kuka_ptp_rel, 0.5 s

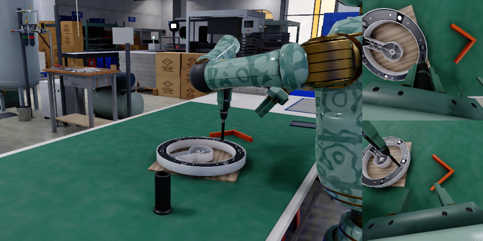R joints 49 48 -45 129 78 -86 43, 489 -133 136, 45 45 -77, 71 -71 0, 60. L joints 89 14 -70 85 126 -133 116, 531 43 178, 0 0 -100, -1 -100 0, 29. Torso joints 254. Base. Camera -213 941 417, 71 -66 -25, -67 -74 1

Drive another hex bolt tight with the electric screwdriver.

R: PTP_REL {A1 0.03, A2 0.00, A3 0.04, A4 -0.16, A5 0.10, A6 0.08, A7 -0.17}
L: PTP_REL {A1 4.23, A2 5.17, A3 -3.21, A4 14.20, A5 7.64, A6 0.94, A7 10.45}
L: GRIP(19.3)
